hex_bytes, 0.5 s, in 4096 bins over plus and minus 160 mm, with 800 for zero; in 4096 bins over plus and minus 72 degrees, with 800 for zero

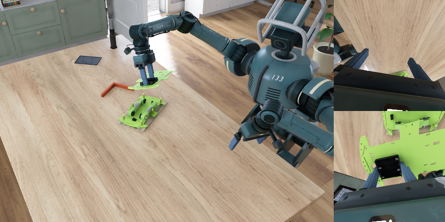R -79 755 1192, 18 94 -28, 36 21 91, 58. L 288 821 866, -19 94 30, -93 -8 -36, 110. Base. Camera 1017, 0 61 79, 100 0 0

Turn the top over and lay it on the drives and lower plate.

BB09B0BC672394087F90995C72178E8B39EB940000800800800
